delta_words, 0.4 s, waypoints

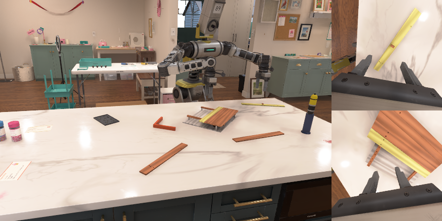R 277 419 1464, 0 100 0, 25 0 -97, 46. L 709 431 1716, 0 100 0, 25 0 -97, 80. Base. Camera 559, 1 34 94, 100 -2 0

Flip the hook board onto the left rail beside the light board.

R left 2 up 3 away 2 cw 2 L left 1 down 5 near 11 cw 21 B500500500
